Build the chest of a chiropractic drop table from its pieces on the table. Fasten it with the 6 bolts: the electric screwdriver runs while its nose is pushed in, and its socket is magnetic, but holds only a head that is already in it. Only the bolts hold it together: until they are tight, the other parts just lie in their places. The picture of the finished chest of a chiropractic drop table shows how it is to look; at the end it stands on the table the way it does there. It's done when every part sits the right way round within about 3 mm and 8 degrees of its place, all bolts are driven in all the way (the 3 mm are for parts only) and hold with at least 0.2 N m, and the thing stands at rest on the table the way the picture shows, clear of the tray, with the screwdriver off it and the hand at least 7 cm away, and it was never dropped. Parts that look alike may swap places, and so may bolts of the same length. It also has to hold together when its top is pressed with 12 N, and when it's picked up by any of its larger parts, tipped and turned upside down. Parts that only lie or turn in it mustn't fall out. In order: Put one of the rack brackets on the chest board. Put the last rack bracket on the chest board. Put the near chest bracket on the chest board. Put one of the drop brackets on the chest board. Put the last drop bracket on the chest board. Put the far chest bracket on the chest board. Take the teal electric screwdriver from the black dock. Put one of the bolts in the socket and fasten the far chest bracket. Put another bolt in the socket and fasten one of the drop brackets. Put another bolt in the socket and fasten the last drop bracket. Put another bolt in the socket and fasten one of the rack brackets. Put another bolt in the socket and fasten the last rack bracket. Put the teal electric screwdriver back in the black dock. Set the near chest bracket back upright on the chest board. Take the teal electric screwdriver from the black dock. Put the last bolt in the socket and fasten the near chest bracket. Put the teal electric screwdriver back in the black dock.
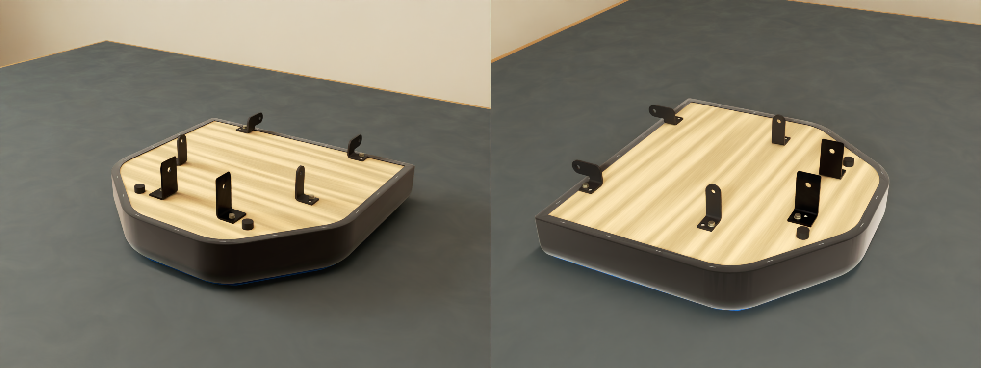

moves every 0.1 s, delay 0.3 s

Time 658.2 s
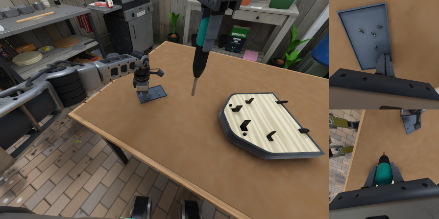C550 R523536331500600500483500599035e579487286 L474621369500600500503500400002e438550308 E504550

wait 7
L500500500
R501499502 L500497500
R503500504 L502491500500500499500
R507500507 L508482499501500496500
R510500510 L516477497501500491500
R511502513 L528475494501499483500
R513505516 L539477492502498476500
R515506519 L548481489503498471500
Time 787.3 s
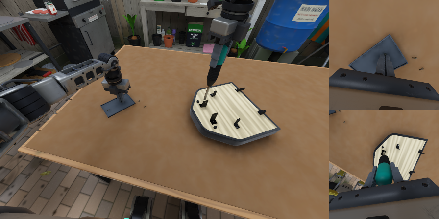C550 R542557347499600500577500564035e586498289 L444621365500600500598500482002e414556300 E504550

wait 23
R498498500 L499498500
R495496500 L500494499
R492495500 L504486499501502497500
R489494500 L509479498502506494500
R484493500 L516477496502511489500
R480491500 L524478493503516484500
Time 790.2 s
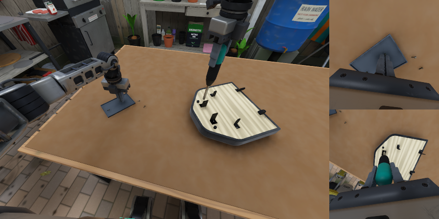C550 R540556347499600500577500564035e584497289 L445618364502600500598499481002e413555299 E504550

R476490500 L530482491506520480500
R473490500 L535485489509522477500
R472492500 L537487489511522475500
R471493500 L537487490513522475500
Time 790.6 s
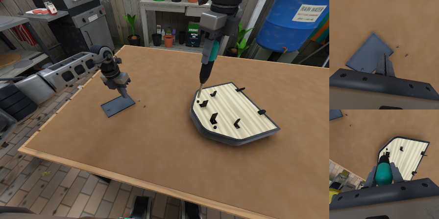C550 R532553347499600500577500564035e578496291 L454609362524597503589480459002e407555296 E504550

R471493500 L537488490516521476500
R472494500 L536488490518520476500
R475495499 L535489489519518476500
R478496500 L535491489521517476500
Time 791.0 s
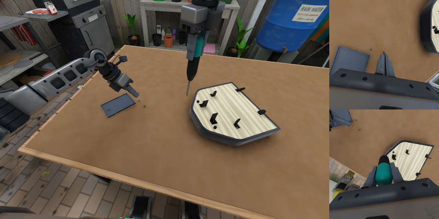C550 R521551347499600500577501564035e571495293 L469604358555583507563464431002e403560292 E504550

R482496500 L534492489523515477500
R486497500 L533493489523512478500
R491498500 L533493490521509480500
R494499500 L532493492519507483500
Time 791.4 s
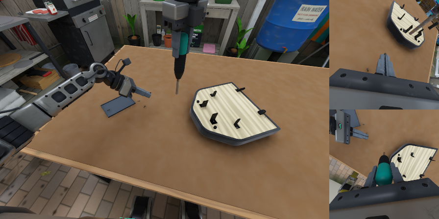C550 R510549347499600500577500564035e562496295 L484599353582556509529473408002e403569286 E504550

L528495495513505489500
L524498497508502493500
L518500499504501497500
L512500500
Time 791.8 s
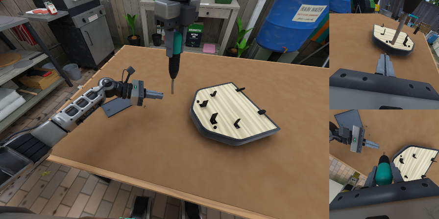C550 R506549347499600500577500564035e558496296 L499596349596527510511497401002e412582280 E504550

L507499501
L504500500
hold
hold
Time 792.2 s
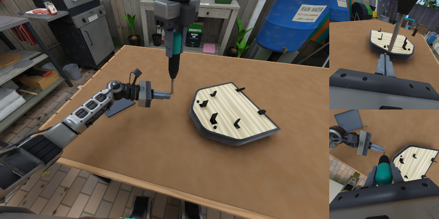C550 R507549347499600500577500564035e558496296 L505596349597523510510500401002e416583281 E504550

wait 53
L501499499500500498500
L502498497500500495500
L504497495500500493500
L504495495501500491500
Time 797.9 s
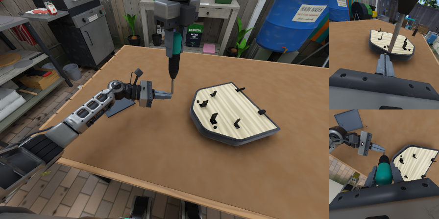C550 R507549347499600500577500564035e558496296 L506596349597523510510500401002e417583281 E504550

L503493496501500493500
L501491498
L501491499500500499500
L501492500
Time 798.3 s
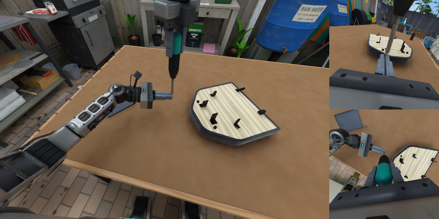C550 R507549347499600500577500564035e558496296 L507595347599513510510499401002e419586278 E504550

L500494501
L500495501501500497500
L501496500501500495500
L501497500501500494500
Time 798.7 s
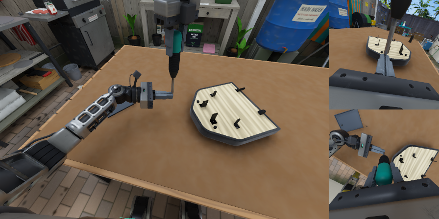C550 R507548347500600500577500564035e557496295 L507593347599512510510499401002e418586278 E504550

L501497500501500494500
L501496500501500494500
L501497500501500494500
hold
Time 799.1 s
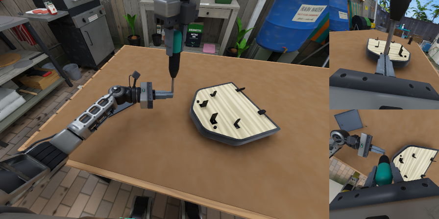C550 R507548347500600500577500564035e557496295 L507592347599507510510500401002e420587277 E504550

L501498499500500498500
L501499500
L501501500
L500502500
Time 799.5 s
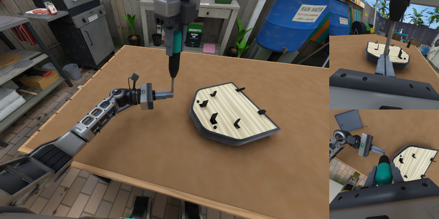C550 R507548347500600500577500564035e557496295 L508592347599501510510500401002e422589276 E504550

L500503499
hold
hold
hold
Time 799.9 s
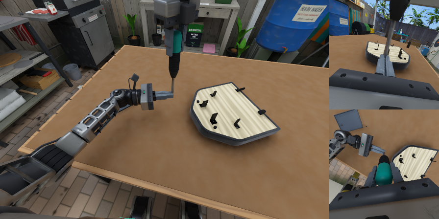C550 R507548347500600500577500564035e557496295 L508592347599500510510500401002e423589276 E504550

hold
hold
hold
hold
L500499500
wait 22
